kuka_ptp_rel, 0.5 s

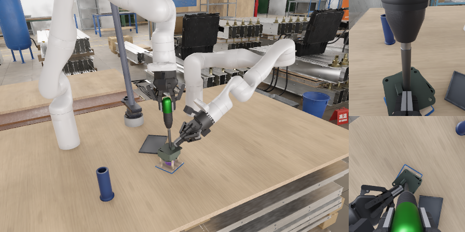R joints 46 27 5 81 -2 71 -72, 425 6 257, 2 1 -100, -52 -86 -2, 32. L joints -39 81 -74 117 46 21 52, 429 48 99, -5 -84 -54, -100 7 -1, 0. Camera 1184 -330 605, -82 39 -43, 45 89 -3

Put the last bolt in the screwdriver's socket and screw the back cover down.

R: GRIP(0.4)
L: GRIP(0.2)
